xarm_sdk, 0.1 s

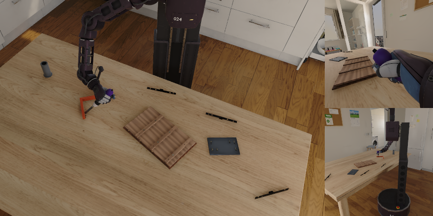R 330 -324 94, 15 80 -58, 94 6 33, 0, tips 31 55 85, 16 29 60, 5 27 61, -7 24 57, -19 28 49. Base. Camera 1243 -149 1208, -62 5 -79, 0 100 6
arm.set_servo_cartesian([329.7, -323.9, 93.5, 150.5, -47.8, 116.3])
arm.set_gripper_position(0)
arm.move_thumb(30.5, 54.9, 85.2)
arm.move_index(16.3, 28.8, 60.5)
arm.move_middle(4.6, 27.3, 60.7)
arm.move_ring(-7.3, 24.3, 56.7)
arm.move_little(-18.7, 27.6, 48.9)
base.move(0.0, 0.0, 0.0)

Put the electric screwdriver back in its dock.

arm.set_servo_cartesian([329.4, -324.4, 89.2, 150.8, -47.5, 116.2])
arm.move_thumb(28.3, 59.3, 82.7)
arm.move_index(17.6, 37.8, 43.6)
arm.move_middle(3.8, 40.2, 50.5)
arm.move_ring(-8.4, 35.3, 45.9)
arm.move_little(-16.8, 34.6, 41.0)
